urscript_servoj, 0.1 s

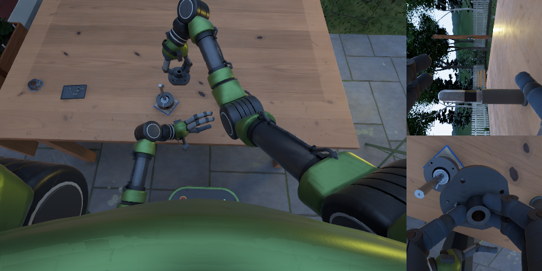R joints -26 43 67 45 -107 104, 594 119 198, -4 3 -100, 46 -88 -5, 16, tips 0 -15 143, 12 18 145, -12 18 146. L joints -5 -19 112 46 -70 -75, 415 -8 131, 33 -95 1, 8 2 -100, 95, tips 0 57 146, 12 -55 147, -12 -55 147. Torso joints 606. Base. Camera 90 4 825, 36 1 -93, 3 -100 0
servoj([-0.4528, 0.7443, 1.1770, 0.7835, -1.8624, 1.8080]) # right
rq_move(223) # right
set_thumb([0.000, -0.015, 0.143]) # right
set_index([0.012, 0.018, 0.145]) # right
set_middle([-0.012, 0.018, 0.146]) # right
servoj([-0.0866, -0.3402, 1.9594, 0.8029, -1.2274, -1.3176]) # left
rq_move(64) # left
set_thumb([0.000, 0.057, 0.146]) # left
set_index([0.012, -0.055, 0.147]) # left
set_middle([-0.012, -0.055, 0.147]) # left
set_torso([0.606])
set_base([0.000, 0.000, 0.0000])

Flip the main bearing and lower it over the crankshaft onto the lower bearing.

servoj([-0.4726, 0.7688, 1.1351, 0.7389, -1.8532, 1.7562]) # right
rq_move(253) # right
set_thumb([0.000, 0.000, 0.136]) # right
set_index([0.012, 0.005, 0.141]) # right
set_middle([-0.012, 0.004, 0.140]) # right
rq_move(62) # left
set_thumb([0.000, 0.057, 0.145]) # left
set_index([0.012, -0.056, 0.147]) # left
set_middle([-0.012, -0.056, 0.147]) # left
set_base([0.000, 0.000, 0.0002])
